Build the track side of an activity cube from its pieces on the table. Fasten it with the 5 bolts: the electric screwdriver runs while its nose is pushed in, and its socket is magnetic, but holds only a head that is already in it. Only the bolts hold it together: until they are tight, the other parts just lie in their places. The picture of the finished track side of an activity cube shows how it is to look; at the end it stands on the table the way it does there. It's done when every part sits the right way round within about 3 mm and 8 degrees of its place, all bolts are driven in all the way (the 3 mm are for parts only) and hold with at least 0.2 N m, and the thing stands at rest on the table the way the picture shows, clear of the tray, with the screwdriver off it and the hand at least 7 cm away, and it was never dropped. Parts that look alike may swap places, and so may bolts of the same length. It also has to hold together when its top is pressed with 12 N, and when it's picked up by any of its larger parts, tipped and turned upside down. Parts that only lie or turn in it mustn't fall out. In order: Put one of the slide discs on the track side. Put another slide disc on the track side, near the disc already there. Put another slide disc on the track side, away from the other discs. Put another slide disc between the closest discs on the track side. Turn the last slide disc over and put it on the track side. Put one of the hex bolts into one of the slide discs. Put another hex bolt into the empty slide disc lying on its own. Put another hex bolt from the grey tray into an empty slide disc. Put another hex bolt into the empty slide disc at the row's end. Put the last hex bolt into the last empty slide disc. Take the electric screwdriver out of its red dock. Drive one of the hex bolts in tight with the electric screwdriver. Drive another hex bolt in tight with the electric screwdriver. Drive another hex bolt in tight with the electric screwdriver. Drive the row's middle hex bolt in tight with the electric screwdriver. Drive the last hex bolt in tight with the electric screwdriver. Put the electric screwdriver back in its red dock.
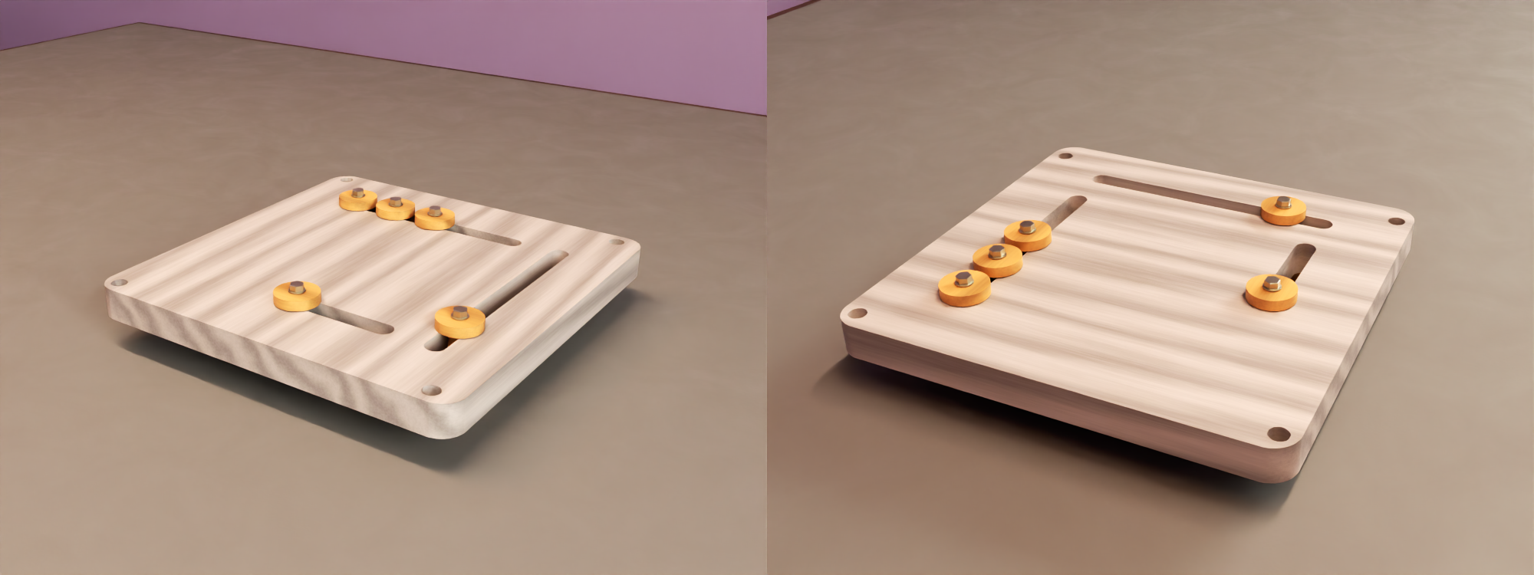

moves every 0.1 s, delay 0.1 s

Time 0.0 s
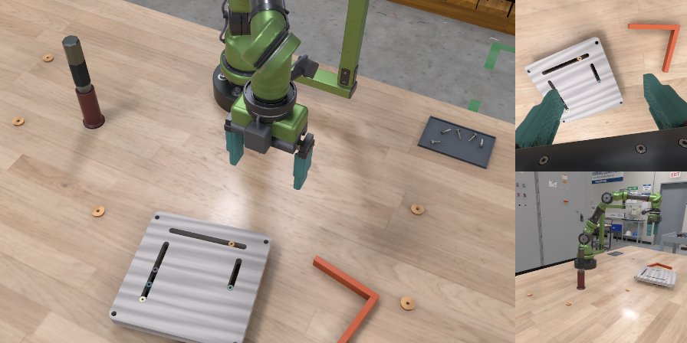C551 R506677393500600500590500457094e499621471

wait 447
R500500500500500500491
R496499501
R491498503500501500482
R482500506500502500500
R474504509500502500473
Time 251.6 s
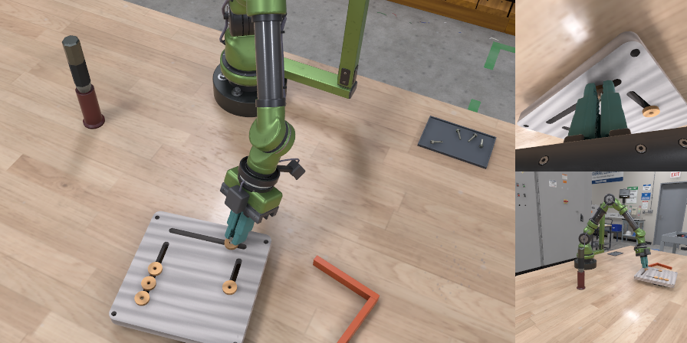C551 R492731398473593475570501428008e502623467

hold
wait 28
R500500500500500500514
R500500500500500500510
hold
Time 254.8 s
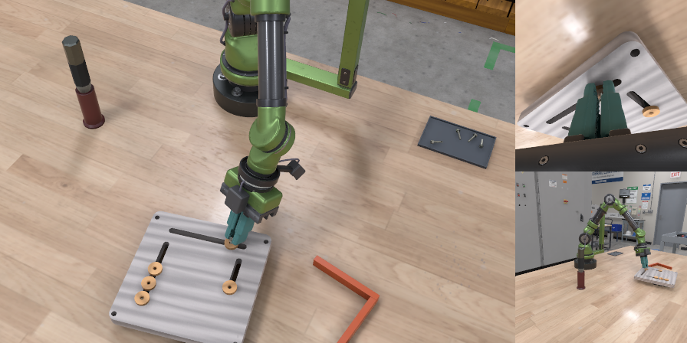C551 R492731398473593475570501428008e504623467

hold
hold
hold
hold
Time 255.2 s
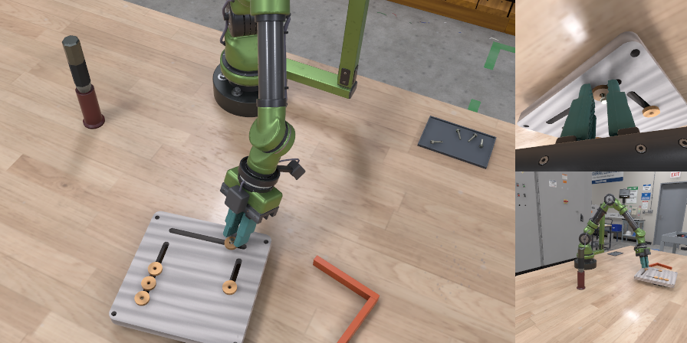C551 R492732398473593475570501428018e504623467

hold
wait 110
R501497500
R504492502501499499500
R510487505502499498500
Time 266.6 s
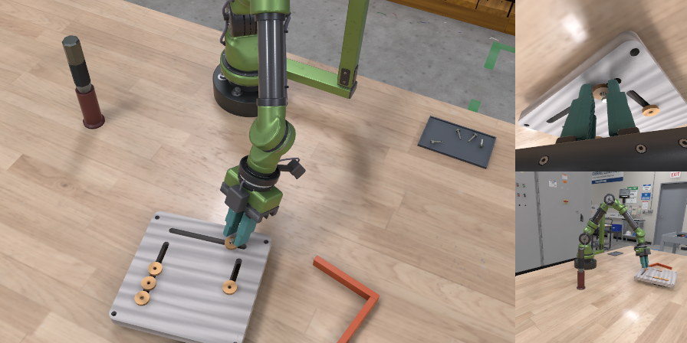C551 R492731398473593476570501429018e504623468

R516485509503499497500
R526483515505498495500
R534484520508497492500
R542488523510496491500
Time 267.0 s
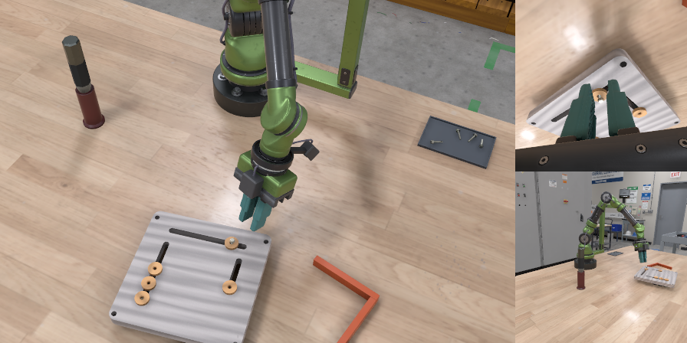C551 R501724404480596481572501431018e503620473

R547492524511496490505
R550494525511495489500
R550496526512495489500
R549499526512495490500
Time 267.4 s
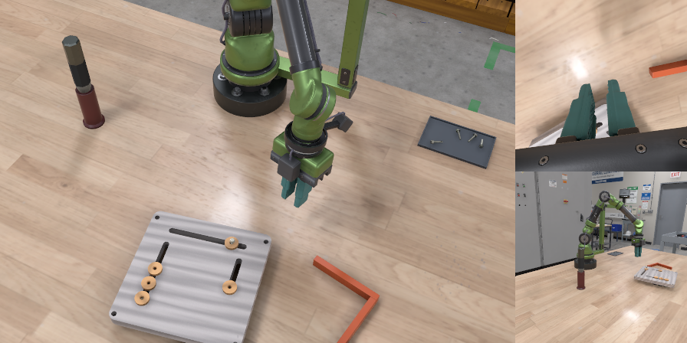C551 R521720414495600495577501436018e503618477

R548500525513496490500
R548500525513496490500
R548500525513495490500
R549502525513495490500
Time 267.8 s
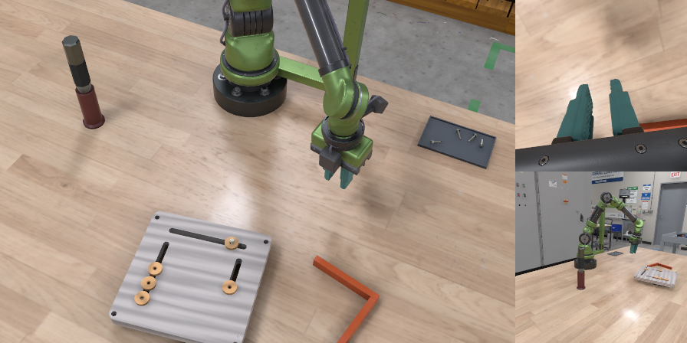C551 R542720426509599514581501441023e505620474

R549502524513496490503
R550501525513496491500
R550501525513496491500
R548502524513496491500
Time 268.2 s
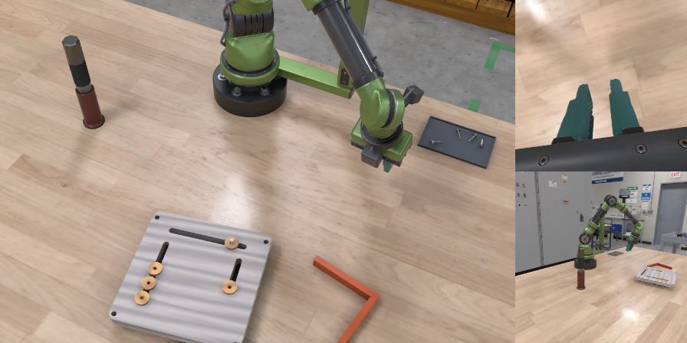C551 R563720437520592534585501447023e510624468

R547503523513495491496
R546504523513495492500
R546506524514496492500
R547507525514496492506
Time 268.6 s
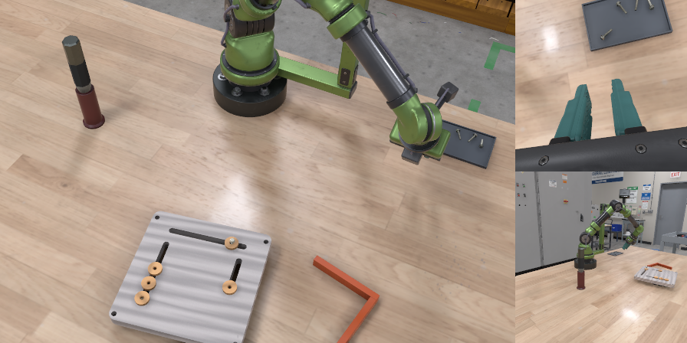C551 R583722447527580553589501454026e517632459

R547507525513496492500
R547508525513496493500
R546510524513496494500
R543513522513496494500
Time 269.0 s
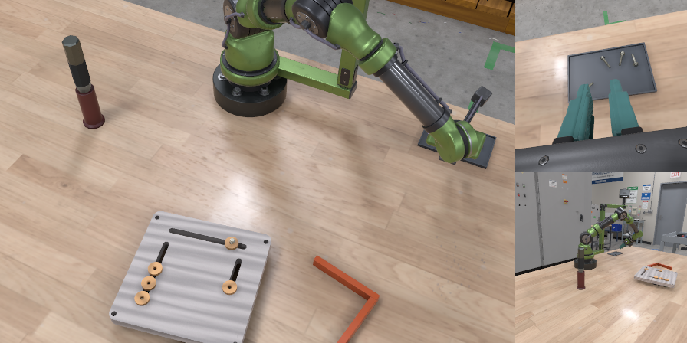C551 R603725458530564570592501460022e527645451

R539515519512497494500e524545488
R533516515509498495500e517546488
R525515510507498497500e511541491
R515512505504499498500
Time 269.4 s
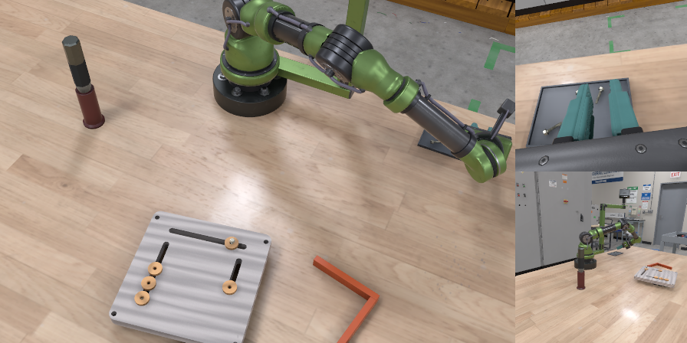C551 R619731466530550581594500465022e537664446

R507509501502500499500
R502505500
R500502500
hold
